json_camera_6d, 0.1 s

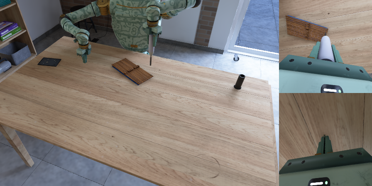R -403 -236 1573, -11 72 69, 42 -60 69, 2. L 76 -312 1330, -1 73 68, 72 48 -50, 36. Base. Camera 948, 1 -73 -68
{"right": {"position": [-0.403, -0.236, 1.573], "rotation": [-0.901, -0.366, 0.234, 0.419, -0.595, 0.685], "gripper": 0.002}, "left": {"position": [0.076, -0.312, 1.330], "rotation": [0.694, -0.488, 0.530, 0.720, 0.477, -0.504], "gripper": 0.036}, "base": [0.000, 0.000, 0.000]}

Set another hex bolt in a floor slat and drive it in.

{"right": {"position": [-0.378, -0.232, 1.569], "rotation": [-0.955, -0.276, 0.108, 0.265, -0.637, 0.724], "gripper": 0.000}, "left": {"position": [0.076, -0.313, 1.329], "rotation": [0.694, -0.487, 0.531, 0.720, 0.477, -0.504], "gripper": 0.026}, "base": [0.000, 0.000, 0.000]}
